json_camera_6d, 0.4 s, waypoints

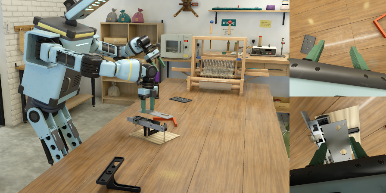R 17 70 1761, -1 97 25, 66 -18 73, 59. L 104 -193 2225, 55 83 6, -61 45 -65, 67. Base. Camera 637, 1 -97 -24
{"right": {"position": [0.017, 0.070, 1.761], "rotation": [-0.748, -0.174, 0.640, 0.663, -0.182, 0.726], "gripper": 0.059}, "left": {"position": [0.104, -0.193, 2.225], "rotation": [0.572, -0.318, -0.756, -0.610, 0.452, -0.651], "gripper": 0.067}, "base": [0.000, 0.000, 0.000]}

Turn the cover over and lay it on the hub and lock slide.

{"right": {"position": [0.007, 0.073, 1.757], "rotation": [-0.745, -0.176, 0.643, 0.667, -0.182, 0.723], "gripper": 0.049}, "left": {"position": [0.104, -0.193, 2.224], "rotation": [0.571, -0.318, -0.757, -0.612, 0.450, -0.650], "gripper": 0.067}, "base": [0.000, 0.000, 0.000]}
